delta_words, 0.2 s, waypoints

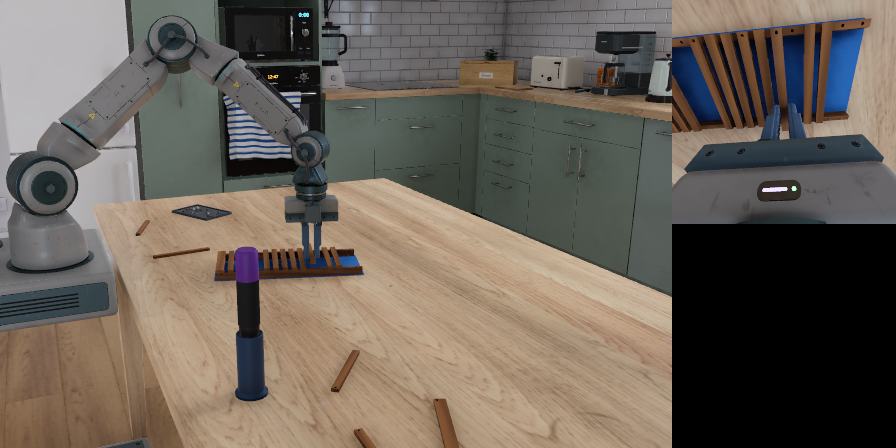R -53 468 1467, 0 100 0, 99 0 12, 11. Base. Camera 513, 0 27 96, 100 0 0

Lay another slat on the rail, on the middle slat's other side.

R down 6 tipaway 0 close 2
